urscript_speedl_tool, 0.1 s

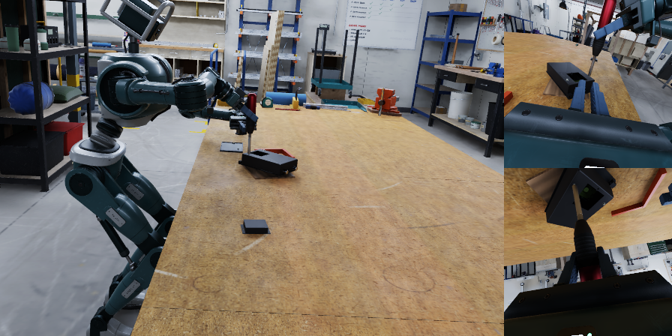R 24 310 1614, 77 62 14, -18 1 98, 33. L 4 396 1783, 17 5 -98, -99 -1 -17, 12. Base. Camera 511, 2 30 95, 100 -6 0

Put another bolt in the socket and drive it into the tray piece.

speedl(in_tool([-0.001, -0.008, 0.001, 0.00, 0.00, 0.00]), a=5) # right
rq_move(255) # right
speedl(in_tool([0.000, 0.000, 0.000, 0.00, 0.00, 0.00]), a=5) # left
rq_move(228) # left
set_base([0.000, 0.000, 0.00])
